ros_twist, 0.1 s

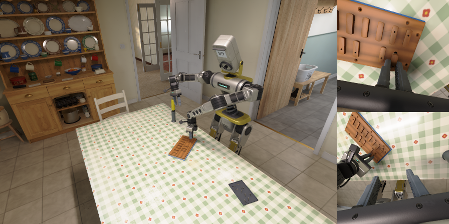R 354 -254 271, 1 31 -95, -3 -95 -31, 56. L 368 -54 56, 0 -2 -100, -86 -51 1, 11. Base. Camera 1138 885 936, -46 -76 -47, -84 54 -5

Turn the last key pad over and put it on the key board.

right_twist: {linear: {x: -0.066, y: -0.225, z: 0.024}, angular: {x: -0.45, y: 0.01, z: -0.02}}
right_gripper: {position: 0.056}
left_twist: {linear: {x: -0.005, y: -0.005, z: -0.043}, angular: {x: 0.07, y: 0.03, z: -0.02}}
left_gripper: {position: 0.000}
cmd_vel: {linear: {x: 0.000, y: 0.000}, angular: {z: 0.00}}
